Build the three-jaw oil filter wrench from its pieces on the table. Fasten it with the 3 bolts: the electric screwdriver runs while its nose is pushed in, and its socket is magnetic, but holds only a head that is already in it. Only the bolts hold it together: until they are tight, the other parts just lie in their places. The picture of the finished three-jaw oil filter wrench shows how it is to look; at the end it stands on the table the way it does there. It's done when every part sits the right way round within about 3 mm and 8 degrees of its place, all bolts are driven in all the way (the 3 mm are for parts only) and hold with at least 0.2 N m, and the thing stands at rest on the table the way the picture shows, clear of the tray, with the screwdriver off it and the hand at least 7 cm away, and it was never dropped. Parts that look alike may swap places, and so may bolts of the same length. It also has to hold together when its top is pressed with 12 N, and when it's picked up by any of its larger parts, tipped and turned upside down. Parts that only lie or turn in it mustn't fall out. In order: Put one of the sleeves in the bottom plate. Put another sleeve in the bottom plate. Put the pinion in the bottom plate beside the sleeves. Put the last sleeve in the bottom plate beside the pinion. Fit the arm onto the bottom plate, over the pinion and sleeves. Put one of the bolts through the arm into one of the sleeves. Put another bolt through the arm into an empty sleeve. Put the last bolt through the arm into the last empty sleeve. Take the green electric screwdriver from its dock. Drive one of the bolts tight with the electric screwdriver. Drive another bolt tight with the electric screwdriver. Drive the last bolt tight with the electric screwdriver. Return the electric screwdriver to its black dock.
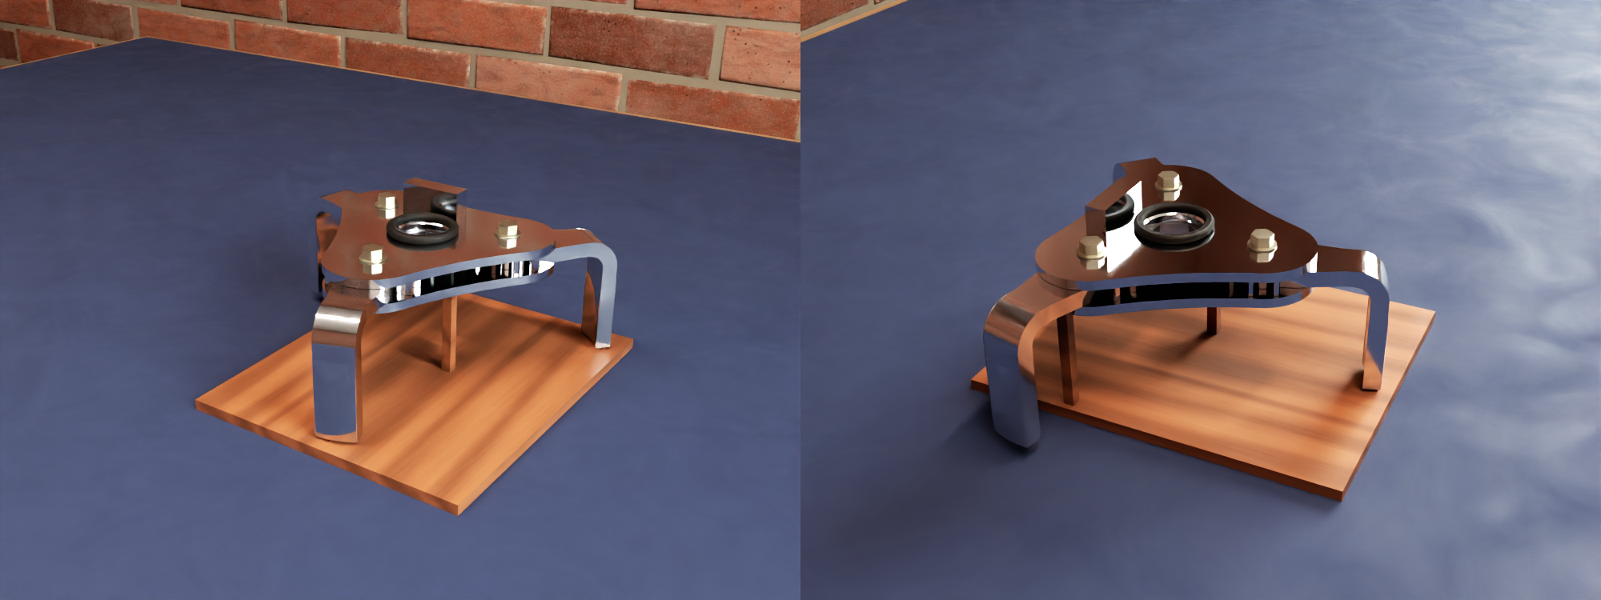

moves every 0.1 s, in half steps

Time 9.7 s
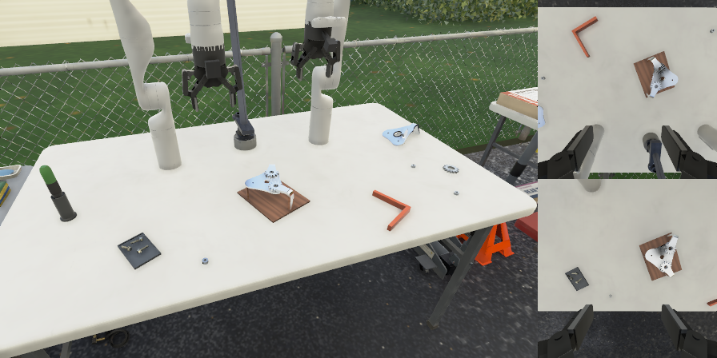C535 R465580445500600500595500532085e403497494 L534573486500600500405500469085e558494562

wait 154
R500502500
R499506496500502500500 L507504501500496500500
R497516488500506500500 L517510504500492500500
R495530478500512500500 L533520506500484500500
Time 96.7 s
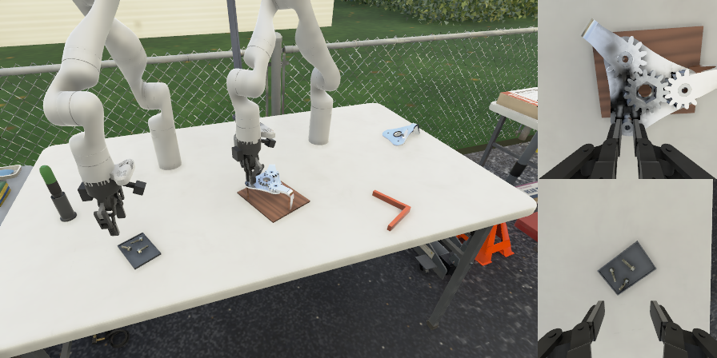C535 R400643401500600500515500401061e398511461 L484649464500600500559500419015e512519516

L498504501499500498514
L498502501499500498509
hold
hold
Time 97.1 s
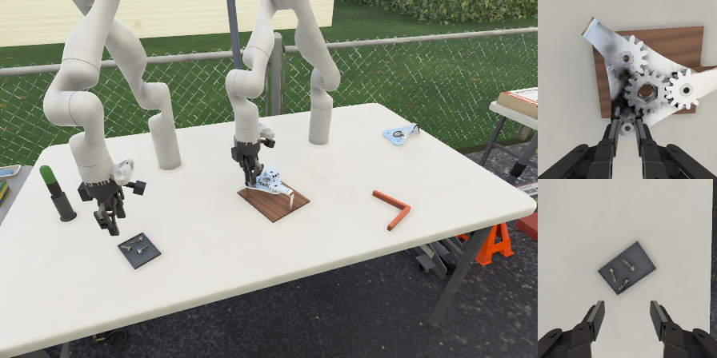C535 R400643401500600500515500401061e398511461 L484650464501600500559499419024e511519516

hold
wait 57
L500498500
L500496500
L500490500
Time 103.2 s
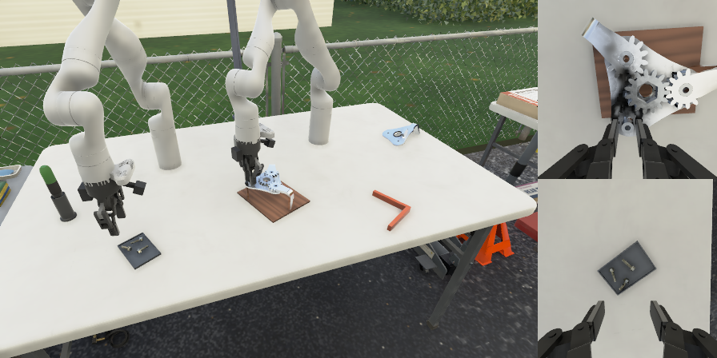C535 R400643401500600500515500401061e398511461 L484649464501600500559499419024e511519516

L500484500
L503478501502498499500
L508474503502496499500
L522474506500490500500e508484520
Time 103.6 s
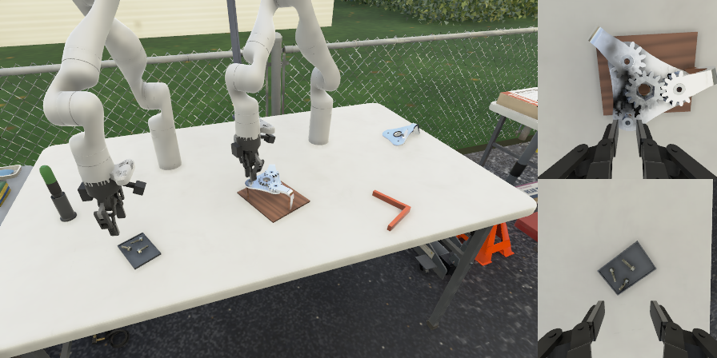C535 R400643401500600500515500401061e398511461 L484645464501600500560500420024e512517518

L538476513499482498516
L554482521500472496500
L568484524500464496500
L587486528500458494500
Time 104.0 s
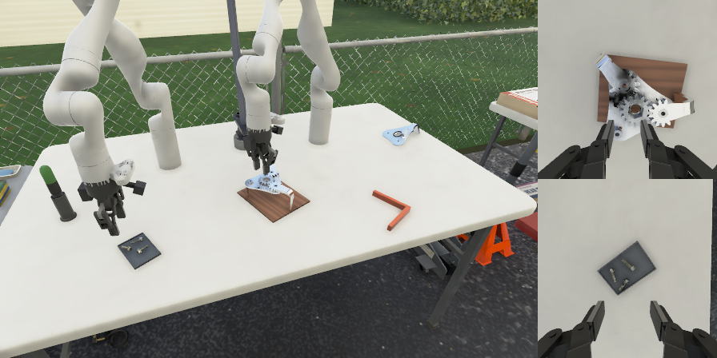C535 R400643401501600500515500401061e398511461 L495641468503600500574498433041e516513524

L596486528500454494500
L597486532499452492500
L600484533499450492500
L597484536499450492500
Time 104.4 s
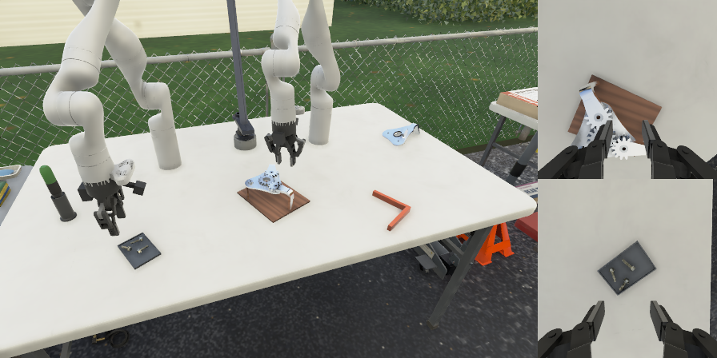C535 R400643401501600500515500401061e398511461 L513638474507600501591494459040e522507530

L597486536498450490500
L594490540496450491500e515484531
L595490537496450491500
L596492539496450491500
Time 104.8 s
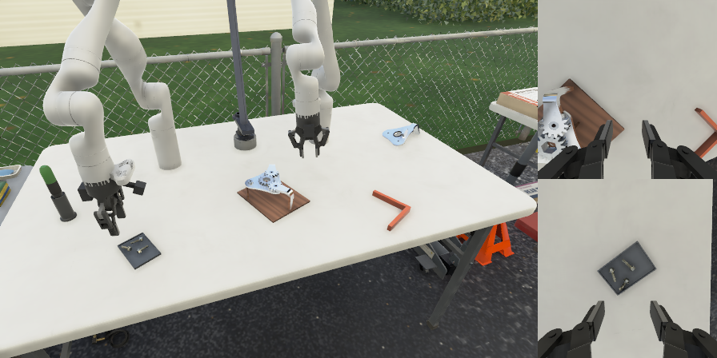C535 R400643401501600500515500401061e398511461 L535635482512599502599488500040e527503537

L594492542496450489500
L591492545494450490500
L590492548494452490500
L589496550494452490500
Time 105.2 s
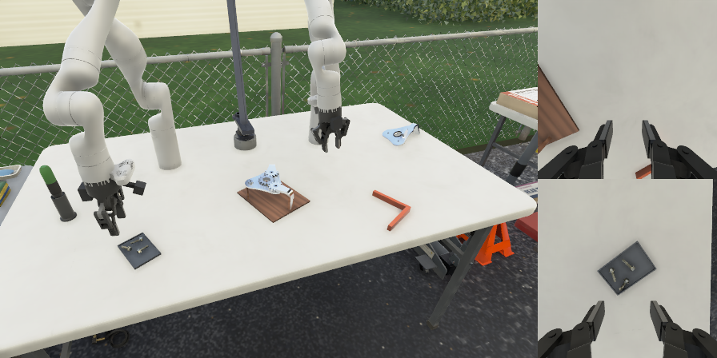C535 R400643401501600500515500401061e398511461 L555634491517598504592483536040e533500542

L587498549492450490500
L584498552491450489500e511492522
L582498553491452489500
L583500555491452489500
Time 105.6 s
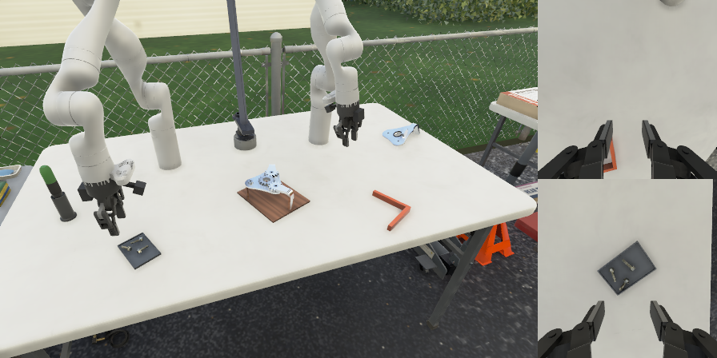C535 R400643401501600500515500401061e398511461 L573633502522598505571481568040e537497547

L585502556491452489500
L584502559491452489500
L581502562489450489500
L577502564488450487500
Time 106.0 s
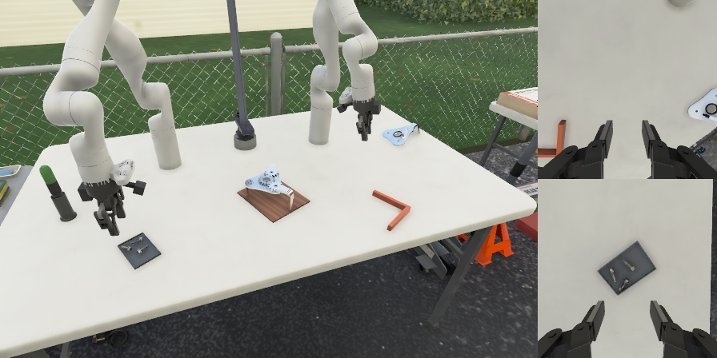C535 R400643401501600500515500401061e398511461 L590634514526596506541483590040e541496550

L576504564488452487500e501500497
L576504566488452487500
L576504571488452486500
L575504573486454486500
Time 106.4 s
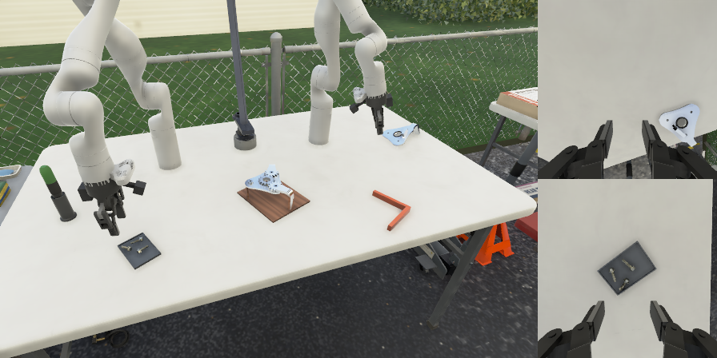C535 R400643401501600500515499401061e398511461 L606635528531595508505490599040e543496549

L572506572487454488500
L568506567487456488500
L565506564488458487500
L548506550493470492500e535502486
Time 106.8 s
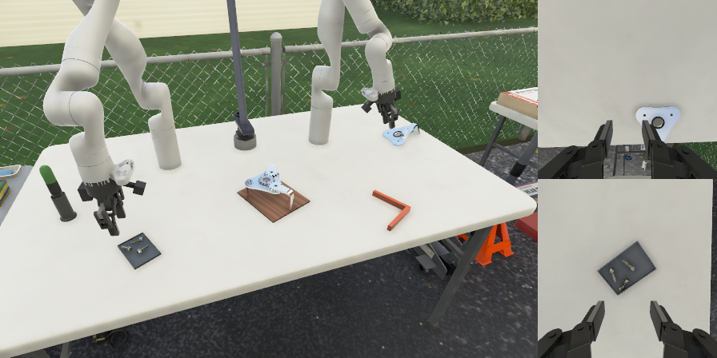C535 R400643401500600500515499401061e398511461 L620636543535593509473501596040e550496546

L523506530499484496500e533498506
L510504513499492498500e526496522
L509502507499496496500e524494527
L514498503498496494500e522494532
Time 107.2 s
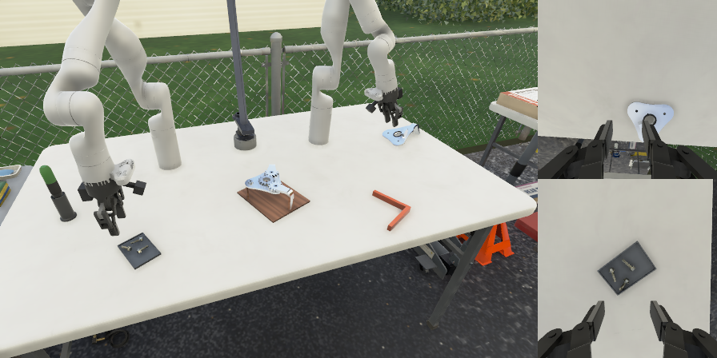C535 R400643401500600500515500401061e398511461 L624637547536593510464504593040e556495550

L512496504499496496500
L511496506499496496500
L509500507497496499500e509500505
L507502508497494499500
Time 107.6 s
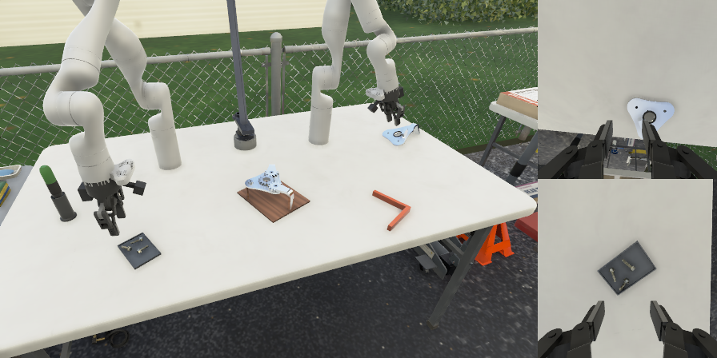C535 R400643401500600500515500401061e398511461 L626637548537592509462506592040e559495553

L509500507
L506500510499496498500
L508500510499494498500e508500503
L506502510497494499500
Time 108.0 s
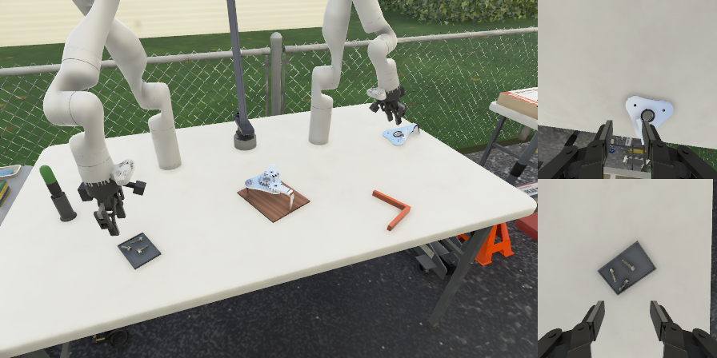C535 R400643401500600500515500401061e398511461 L628637550538592510458508590040e560495553

L509502507497496499500
L506502509498496501500
L516502517497490497500
L531504533493480494500e526502494
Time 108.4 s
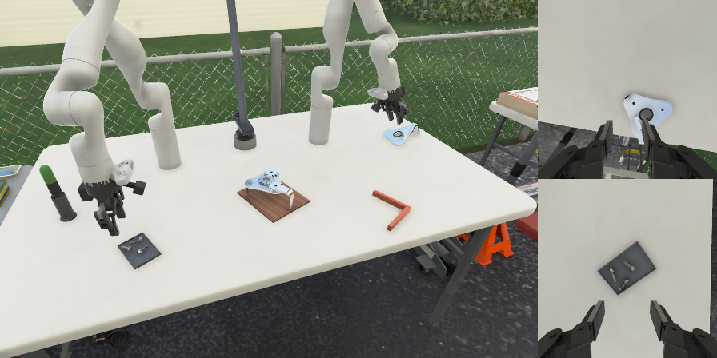C535 R400643401500600500515500401061e398511461 L630637552538592510454510588040e562495553

L540510544491476493500
L541512544491476493500
L536514541491476495500
L532516537491480495500
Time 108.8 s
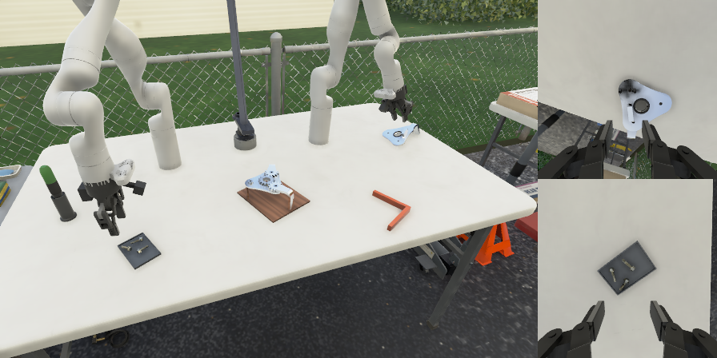C535 R400643401500600500515500401061e398511461 L639640561540591511440518578040e571496551

R500500500 L525520529494486496500
L521520520497490497500
L516516513
L509512507
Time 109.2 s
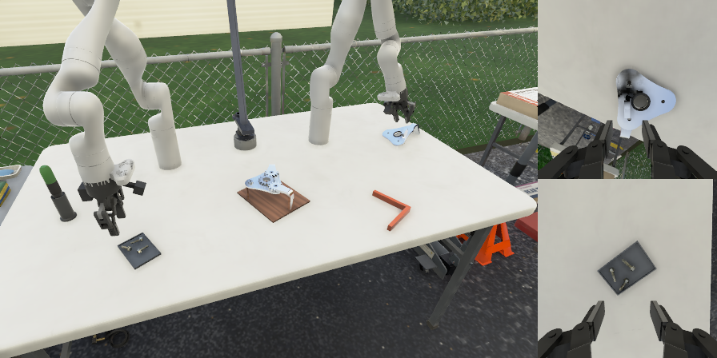C535 R400643401500600500515500401061e398511461 L643644566541590511434521572040e581499550

L503508501
L500504500
hold
L500500500
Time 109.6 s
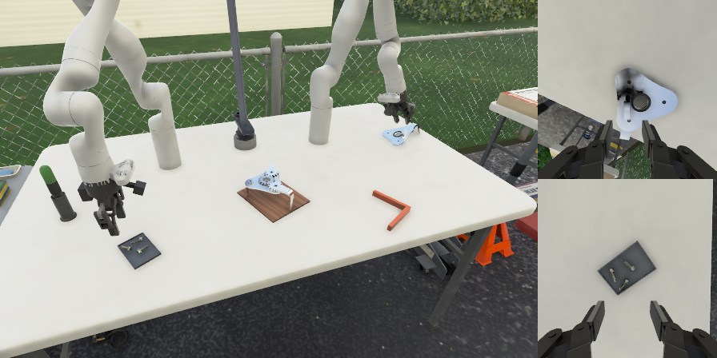C535 R400643401500600500515500401061e398511461 L644645566542590511434521572040e583499549

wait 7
L500502500500500500485
L503508501
L505516502
L512528502
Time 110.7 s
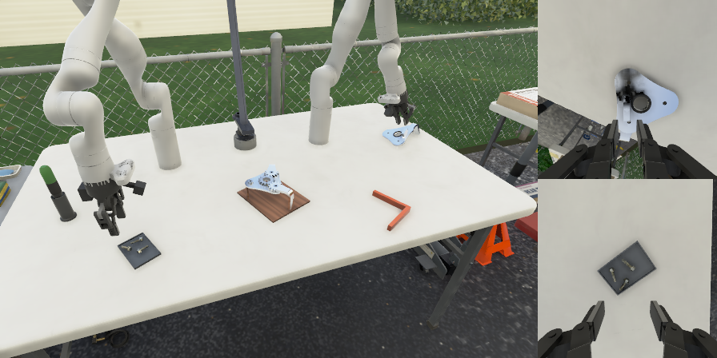C535 R400643401500600500515500401061e398511461 L644646566541590511434521572025e585500548

L516536502
L514538503
L514532503
L512528504
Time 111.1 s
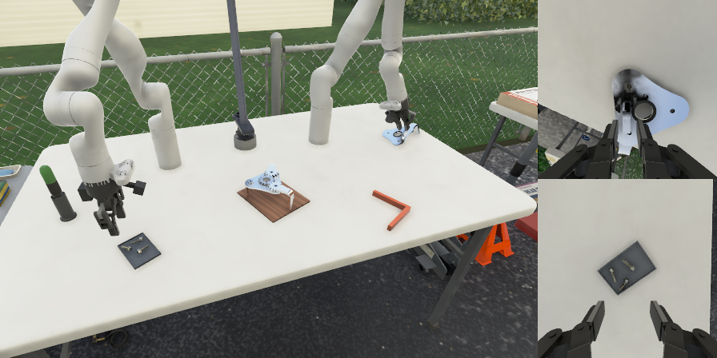C535 R400643401500600500515500401061e398511461 L647654567541590511434521572025e597506543

L512522502
L507516501
L505510502
hold
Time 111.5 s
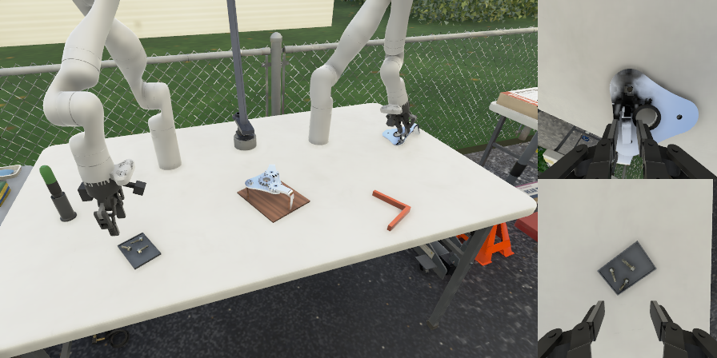C535 R400643401500600500515500401061e398511461 L649658567541590511434521572025e603510541

hold
L500500500500498500475
hold
L500500500500500500500
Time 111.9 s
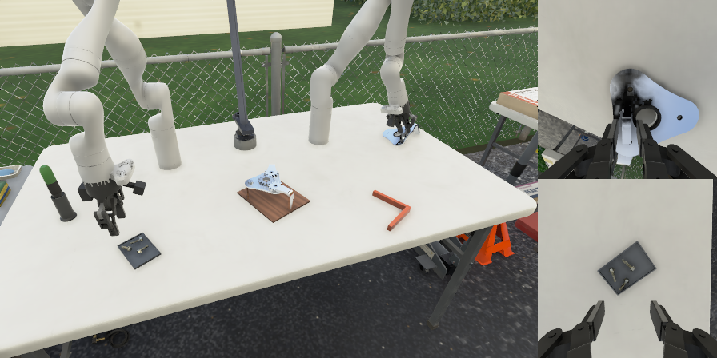C535 R400643401500600500515500401061e398511461 L649658567541590512433521572025e603510540

hold
hold
hold
hold
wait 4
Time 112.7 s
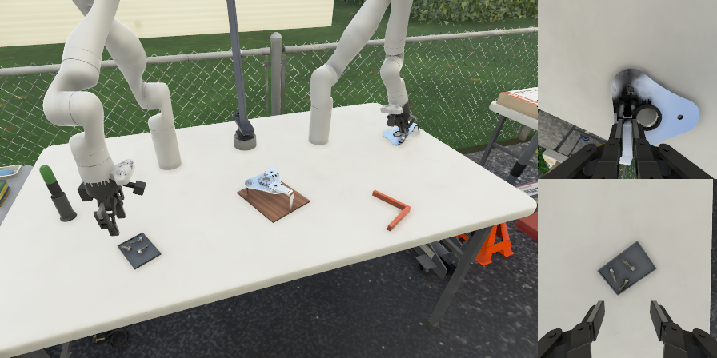C535 R400643401500600500515500401061e398511461 L649657567541590511434521572010e603510541

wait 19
L500500500
L501494502
L500482500
L502466499
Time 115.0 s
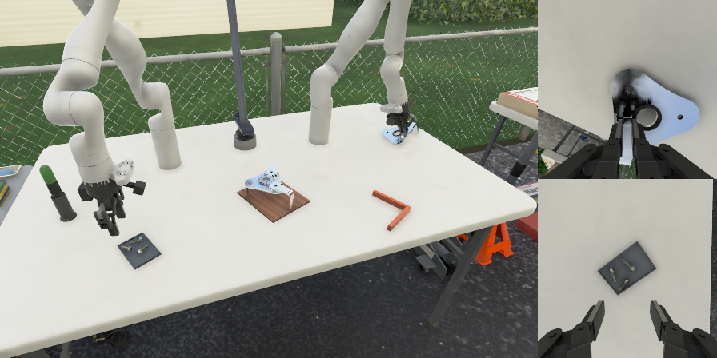C535 R400643401500600500515500401061e398511461 L649656568541591511433521572010e602509542

L505450496
L499438498
L492438497503498503500
L487446490506496509500
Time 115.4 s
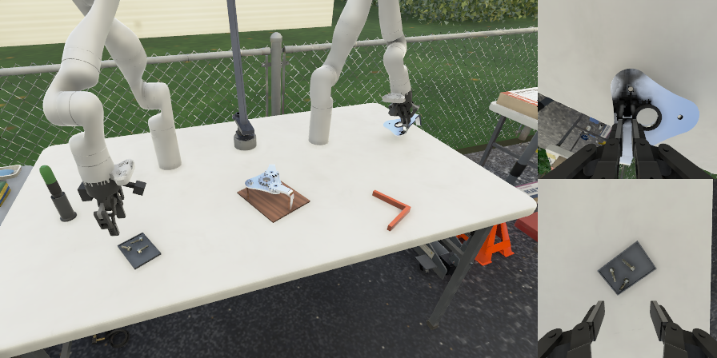C535 R400643401500600500515500401061e398511461 L648645567539591513432519571010e587500551

L481456486509496511500
L476462484510496515500
L472466483511494517500e469494487
L468472480513492521500
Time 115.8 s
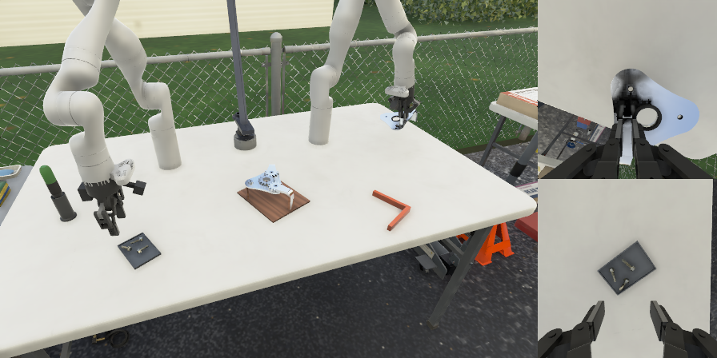C535 R400643401500600500515499401061e398511461 L642637564527594521428505569010e577497552

L464476476513492523500e490504465
L461476473514494524500e495508455
L453476465515496526500
L450476456516502528500
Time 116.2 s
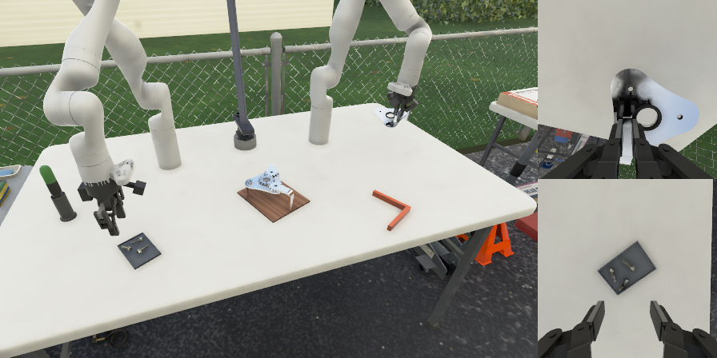C535 R400643401500600500515499401061e398511461 L633633557508595531426485565010e574498545

L449476443513510527500
L452478435510520524500
L455478425504530520500
L454480419500536517500
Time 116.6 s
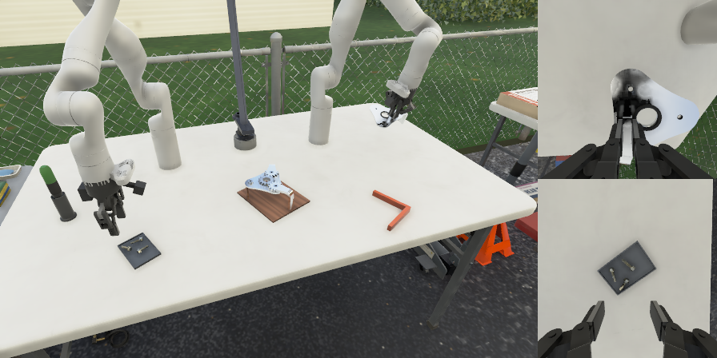C535 R400643401500600500515500401061e398511461 L622628543499594535441471576010e573499541

L455480415498540516500
L457482414495544515500
L457482416494546513500
L454482417494546513500
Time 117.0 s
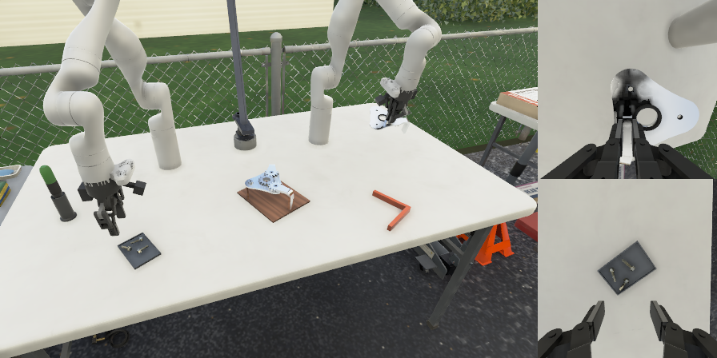C535 R400643401500600500515500401061e398511461 L613625526500595532472470591010e569498541

L452482418496544512500
L453484420496544510500
L451484423496546510500
L448484424496546510500
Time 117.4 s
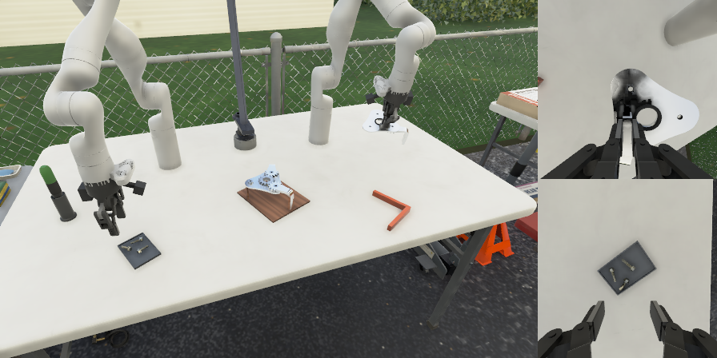C535 R400643401500600500515500401061e398511461 L602622509503596528506472596010e566498540

L447484427497546510500
L446486431497544510500
L443488434497544510500
L440488436497546510500
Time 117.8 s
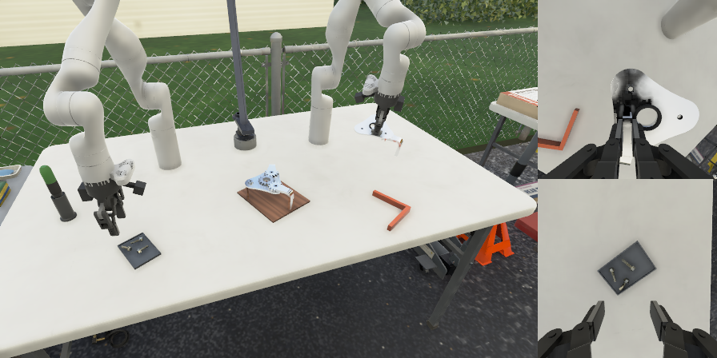C535 R400643401500600500515500401061e398511461 L590620495505597524539476589010e564499537

L437490441497546508500
L436492448497546508500
L436494453499546507500e479504485
L434494453499546507500
